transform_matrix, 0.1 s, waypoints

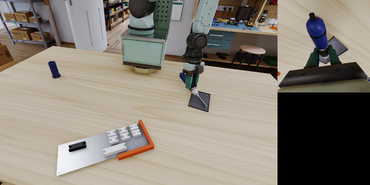R 220 297 816, 16 13 -98, -64 77 -1, 32. Camera 897 161 1247, -77 -16 -61, -23 97 3
matrix: -0.748 -0.643 0.163 0.220 -0.631 0.765 0.126 0.297 -0.206 -0.008 -0.979 0.816; gripper: 0.032

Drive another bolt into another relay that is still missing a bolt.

matrix: -0.842 -0.511 0.172 0.210 -0.501 0.860 0.099 0.314 -0.198 -0.003 -0.980 0.816; gripper: 0.000
